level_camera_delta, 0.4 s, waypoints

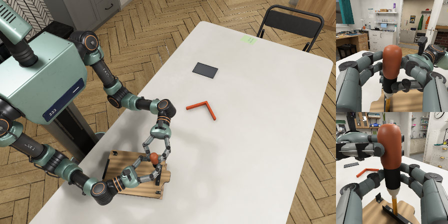R -99 877 334, 86 0 50, 50 0 -86, 22, tips 0 -19 145, 12 19 147, -12 20 147. L -96 830 342, -20 1 -98, -98 -1 20, 28, tips 0 22 144, 12 -22 146, -12 -23 146. Base. Camera 1088, -4 83 56, 100 5 0

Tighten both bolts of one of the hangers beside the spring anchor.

R498501500500500500485t500530484i500473487m500470486 L501499500500500500485t500468483i500524491m500525490 B500500500
